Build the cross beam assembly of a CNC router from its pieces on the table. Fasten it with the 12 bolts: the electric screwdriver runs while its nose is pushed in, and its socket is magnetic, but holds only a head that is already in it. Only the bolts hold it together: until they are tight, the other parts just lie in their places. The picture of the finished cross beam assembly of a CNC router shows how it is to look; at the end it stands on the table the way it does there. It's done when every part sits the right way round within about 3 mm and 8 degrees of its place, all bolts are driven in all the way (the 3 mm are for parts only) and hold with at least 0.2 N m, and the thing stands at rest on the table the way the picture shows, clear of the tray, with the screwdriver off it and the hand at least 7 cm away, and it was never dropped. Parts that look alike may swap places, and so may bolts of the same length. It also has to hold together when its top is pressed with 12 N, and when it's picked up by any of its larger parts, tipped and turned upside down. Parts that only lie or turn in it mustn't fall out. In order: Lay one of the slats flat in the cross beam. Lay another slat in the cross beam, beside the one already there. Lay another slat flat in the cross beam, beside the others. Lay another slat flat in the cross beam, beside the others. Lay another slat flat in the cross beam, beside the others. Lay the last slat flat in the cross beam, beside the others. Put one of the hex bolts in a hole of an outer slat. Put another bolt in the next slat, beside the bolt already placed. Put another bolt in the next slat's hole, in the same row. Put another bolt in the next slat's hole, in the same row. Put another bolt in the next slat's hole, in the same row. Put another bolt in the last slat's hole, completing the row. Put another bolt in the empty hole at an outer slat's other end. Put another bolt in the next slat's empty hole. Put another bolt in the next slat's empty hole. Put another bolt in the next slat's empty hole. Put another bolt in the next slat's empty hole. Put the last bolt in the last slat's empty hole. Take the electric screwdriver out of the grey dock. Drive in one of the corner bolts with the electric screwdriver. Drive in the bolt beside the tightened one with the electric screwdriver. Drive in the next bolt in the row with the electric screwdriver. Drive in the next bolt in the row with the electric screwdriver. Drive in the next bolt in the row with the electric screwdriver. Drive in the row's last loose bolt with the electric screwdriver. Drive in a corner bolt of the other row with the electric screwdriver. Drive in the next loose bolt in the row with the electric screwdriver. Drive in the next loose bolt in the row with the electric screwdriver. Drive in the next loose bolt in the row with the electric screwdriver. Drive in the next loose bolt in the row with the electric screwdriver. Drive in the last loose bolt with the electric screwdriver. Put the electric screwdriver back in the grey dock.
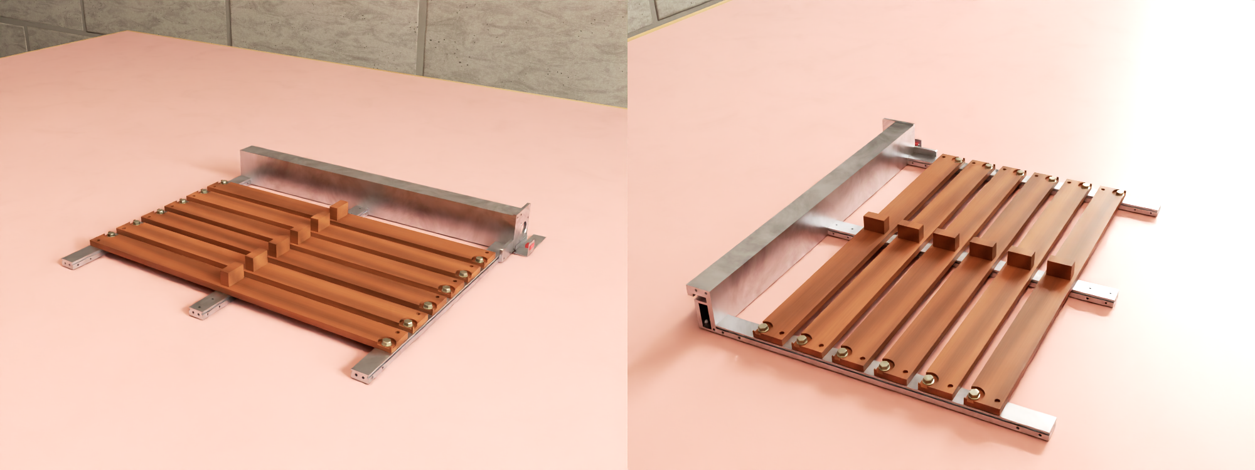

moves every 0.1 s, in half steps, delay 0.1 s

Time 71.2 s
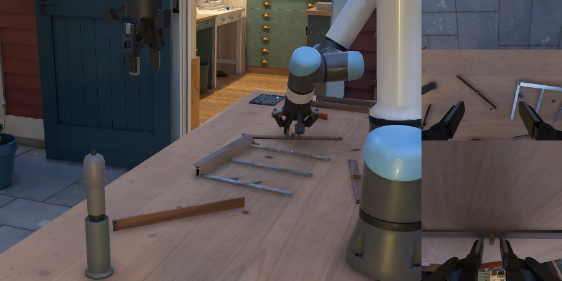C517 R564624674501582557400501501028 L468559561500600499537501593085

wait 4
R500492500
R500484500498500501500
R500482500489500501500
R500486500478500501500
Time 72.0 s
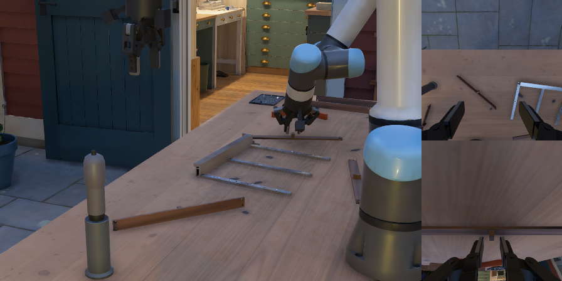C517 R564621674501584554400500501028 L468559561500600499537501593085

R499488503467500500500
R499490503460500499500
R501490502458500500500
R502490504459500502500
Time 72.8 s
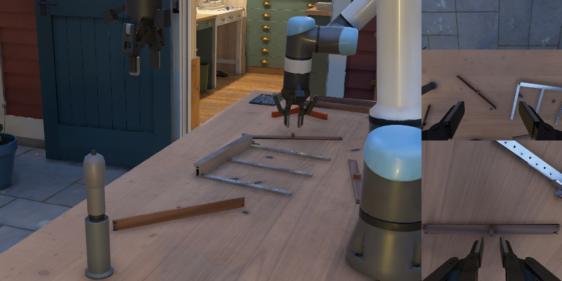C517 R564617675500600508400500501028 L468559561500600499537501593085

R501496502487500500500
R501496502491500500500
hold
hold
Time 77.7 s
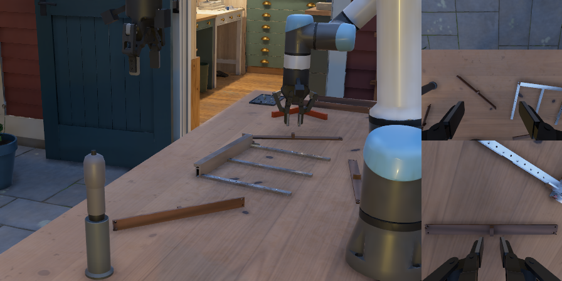C517 R564617675500600499400500501028 L468559561500600499537501593085

R502520495
R502522495
R500520496
R499518498
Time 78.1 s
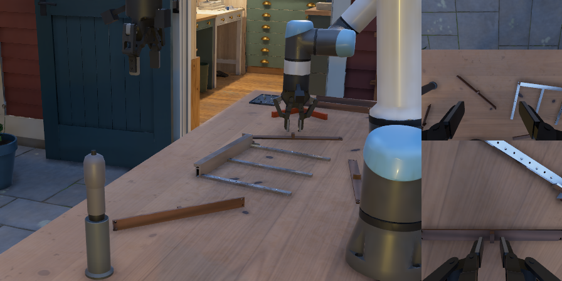C517 R565621674500600499400500501028 L468559561500600499537501593085

R497514499
R500510500
R500506500
hold
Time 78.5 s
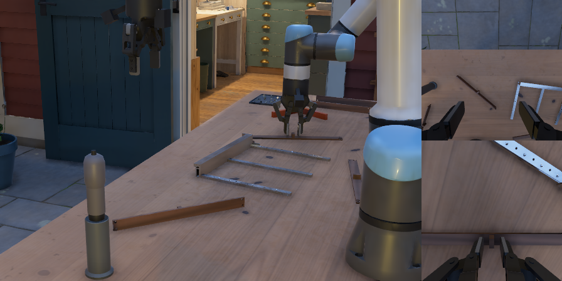C517 R564624674500600499400500501028 L468559561500600499537501593085

hold
R502500499500500500472
hold
R500500500
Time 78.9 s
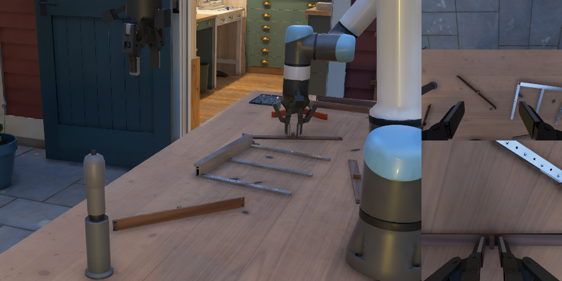C517 R565624673500600499400500501009 L468559561500600499537501593085

hold
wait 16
R500494500
R500486500
R501480502
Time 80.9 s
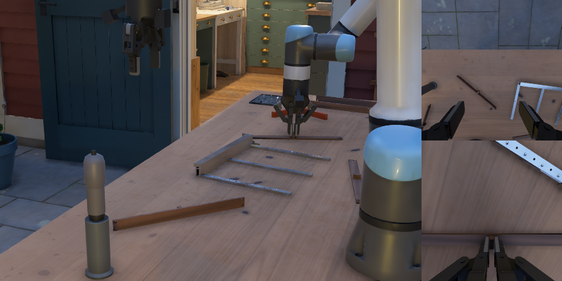C517 R565624673500600499400500501007 L468559561500600499537501593085

R501478502
R499464494500498500500
R498446486500494500500
R496444473499476498500
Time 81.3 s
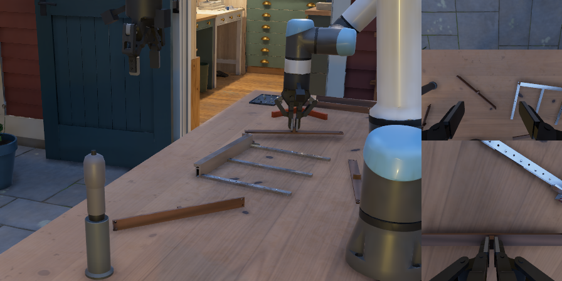C517 R565618673499600499400499500007 L468559561500600499537501593085

R495458461499454498500
R495474456499444498500
R497482455500440500500
R497488457498440501500
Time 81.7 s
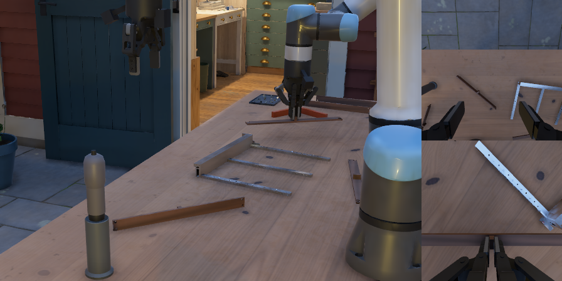C517 R564609666500600500404500472007 L468559561500600499537501593085

R495490461498442501500
R495494465499442498500
R497498466499440498500
R497498466498440501500
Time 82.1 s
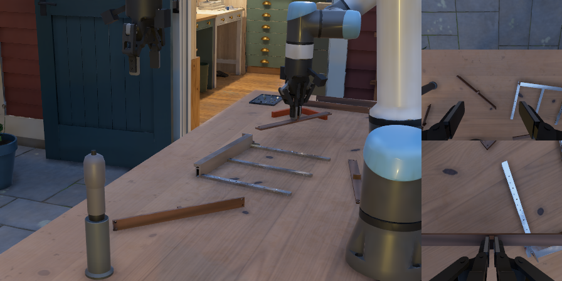C517 R563606657500600500426500433007 L468559561500600499537501593085

R495496465498442501500
R495496467500442500500
R497498466500440500500
R495498467498440501500
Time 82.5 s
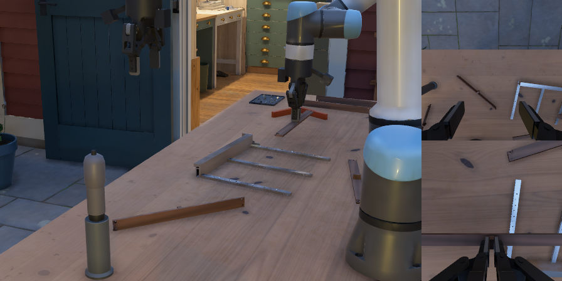C517 R562606649500600500463500407007 L468559561500600499537501593085

R497498470497442499500
R499500470499442498500
R499500470500440500500
R497500470500440500500
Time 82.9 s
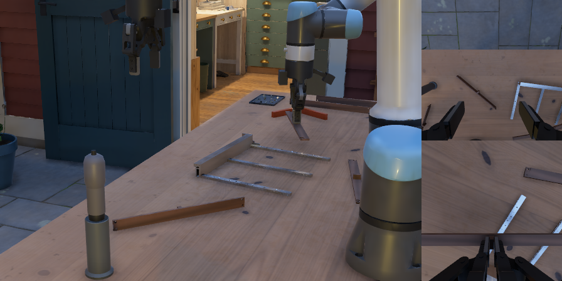C517 R562606642501600499513499401007 L468559561500600499537501593085

R495500471498442501500
R497500470498442501500
R496498469500440500500
R494498469500442500500
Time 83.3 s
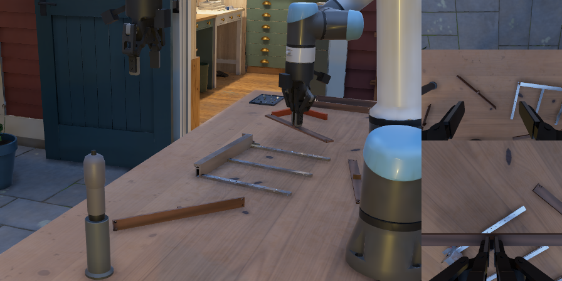C517 R561606636500600499550499413007 L468559561500600499537501593085

R495502471500442500500
R497502470498442501500
R497500470498440501500
R496498469500440500500
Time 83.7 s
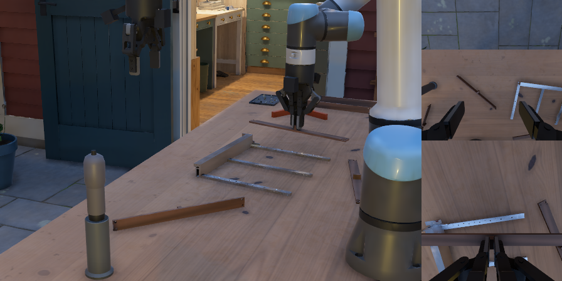C517 R560606629500600499586499448007 L468559561500600499537501593085

R496500469500442500500
R498500468500442500500
R498500468498440501500
R498500468500440500500
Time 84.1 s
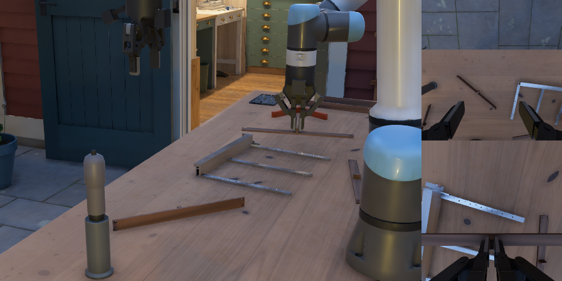C517 R559606623500600500599500485007 L468559561500600499537501593085

R495500467500440500500
R495502465500442500500
R496504464498442501500
R497504461498440501500
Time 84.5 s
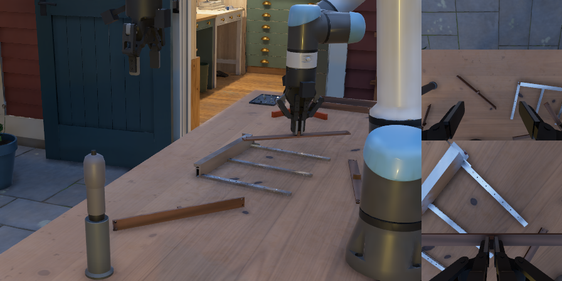C517 R559606614500600500594500535007 L468559561500600499537501593085

R495504461500440500500
R496510458500442500500
R495512456498444501500
R497518457498450501500
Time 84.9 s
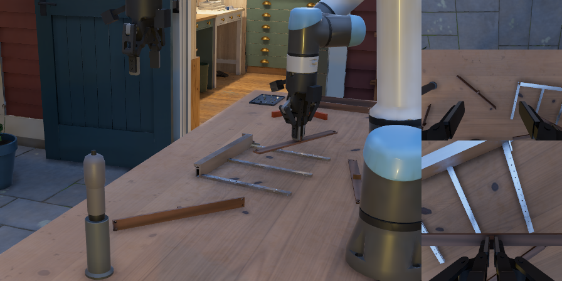C517 R558607607500600500573500568007 L468559561500600499537501593085

R497524461500460500500
R498532472500476500500
R497538484
R498532492
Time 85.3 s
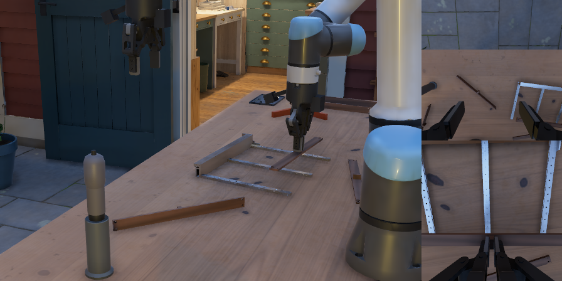C517 R557612599500600500550500587007 L468559561500600499537501593085

R501524497
R502512499
hold
hold
